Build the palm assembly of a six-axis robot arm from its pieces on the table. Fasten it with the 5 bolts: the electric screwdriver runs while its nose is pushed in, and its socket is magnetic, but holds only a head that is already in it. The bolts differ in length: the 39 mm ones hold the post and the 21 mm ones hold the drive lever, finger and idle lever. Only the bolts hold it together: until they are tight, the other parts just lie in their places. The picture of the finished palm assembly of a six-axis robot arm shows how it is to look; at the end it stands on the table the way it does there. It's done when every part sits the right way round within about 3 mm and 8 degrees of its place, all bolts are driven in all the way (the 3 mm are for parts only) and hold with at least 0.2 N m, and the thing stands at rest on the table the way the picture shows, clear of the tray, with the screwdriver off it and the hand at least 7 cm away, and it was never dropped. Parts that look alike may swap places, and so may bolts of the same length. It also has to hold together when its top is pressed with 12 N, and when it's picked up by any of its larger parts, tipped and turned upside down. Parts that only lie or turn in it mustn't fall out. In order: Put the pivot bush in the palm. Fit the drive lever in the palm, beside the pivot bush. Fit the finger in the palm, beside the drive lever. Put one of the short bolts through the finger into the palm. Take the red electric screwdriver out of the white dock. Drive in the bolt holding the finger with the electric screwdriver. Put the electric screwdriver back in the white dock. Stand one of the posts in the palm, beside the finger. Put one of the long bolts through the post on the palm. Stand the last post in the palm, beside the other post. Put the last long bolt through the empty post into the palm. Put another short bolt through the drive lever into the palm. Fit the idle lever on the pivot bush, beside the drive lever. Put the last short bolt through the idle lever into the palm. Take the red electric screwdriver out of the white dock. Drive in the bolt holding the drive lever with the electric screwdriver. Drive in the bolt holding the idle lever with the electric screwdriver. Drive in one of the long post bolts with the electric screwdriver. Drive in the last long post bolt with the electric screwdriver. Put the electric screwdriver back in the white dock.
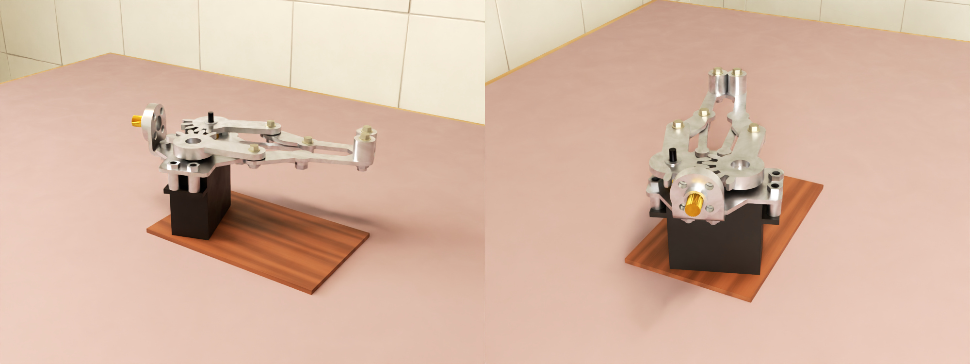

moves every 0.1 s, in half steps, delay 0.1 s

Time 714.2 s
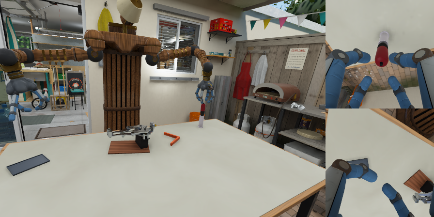C516 R330570460524597509596475509021t500480663i646500658m500521663r354500657e262501545 L596567589509598516441518421061t500540678i540500679m500460679r459500679e576460675

hold
hold
hold
hold
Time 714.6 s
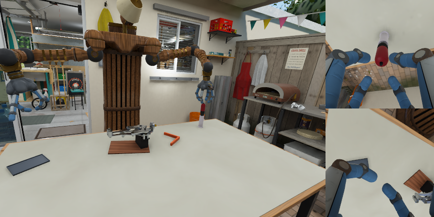C516 R330570460524597509596475509021t500480663i646500658m500521663r354500657e262501545 L596567589509598516441518421061t500540678i540500679m500460679r459500679e576460675

done
